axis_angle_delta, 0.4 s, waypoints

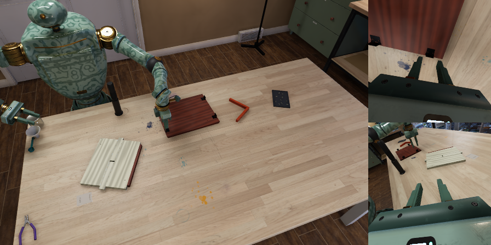R 455 -201 165, 39 84 -38, 91 -42 0, 38. L 613 407 73, -1 1 -100, 100 3 -1, 36. Base. Camera 1460 238 1030, -64 21 -74, 32 95 -1

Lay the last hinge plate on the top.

right rotation: 0.01 0.08 -1.00 0.1
left position: 0.0 -0.2 -4.3; rotation: 1.00 -0.05 0.01 4.3
